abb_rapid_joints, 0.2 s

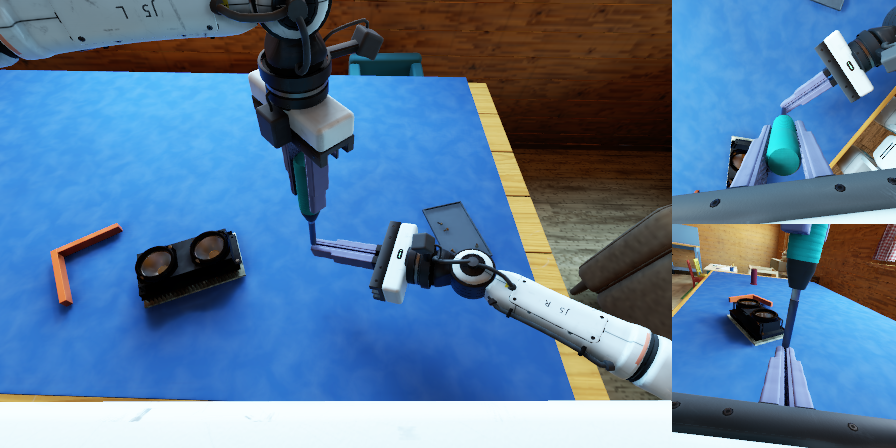R joints 22 38 -60 96 -62 19 -84, 438 29 88, 33 90 -27, 94 -34 1, 2. L joints 96 19 -93 95 -84 88 25, 442 40 238, -1 1 -100, -76 -64 0, 33. Torso joints 409. Base. Head 0 56. Camera 141 0 605, 56 0 -83, 0 -100 0
T_ROB_R: MoveAbsJ [22.4,37.8,-60.1,96.2,-62.2,19.5,-84.1], vmax, fine, tool0;
T_ROB_R: g_MoveTo 1.7;
T_ROB_L: MoveAbsJ [96.2,19.0,-93.3,94.9,-84.5,88.3,25.4], vmax, fine, tool0;
T_ROB_L: g_MoveTo 33.4;
Set_torso [408.5];
Set_base [0.0,0.0,0.0];
Set_head [-0.1,56.0];

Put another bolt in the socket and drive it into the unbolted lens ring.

T_ROB_R: MoveAbsJ [22.3,37.8,-60.1,96.2,-62.2,19.5,-84.3], vmax, fine, tool0;
T_ROB_R: g_MoveTo 9.7;
T_ROB_L: MoveAbsJ [96.1,19.2,-93.2,95.1,-84.4,88.1,25.4], vmax, fine, tool0;
T_ROB_L: g_MoveTo 0.4;
Set_base [0.0,0.1,0.0];
